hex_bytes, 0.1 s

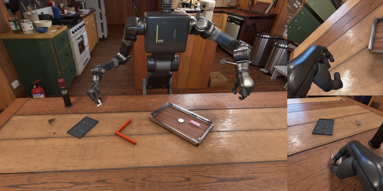R -297 641 915, 41 84 -35, -65 0 -76, 0, tips 16 37 123, 17 56 124, 7 44 63, -10 42 57, -22 42 51. L 506 494 753, 0 100 0, -5 0 100, 19, tips 17 -23 106, 17 -71 107, 6 -44 74, -10 -40 66, -21 -39 59. Base. Camera 658, 0 54 84, 100 0 0

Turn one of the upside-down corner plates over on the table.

8158007E0800800800FFF8008008008008008008008008008028127F0800800800800800800800800800CDB800800800800800800800800800800800800800800800800800800
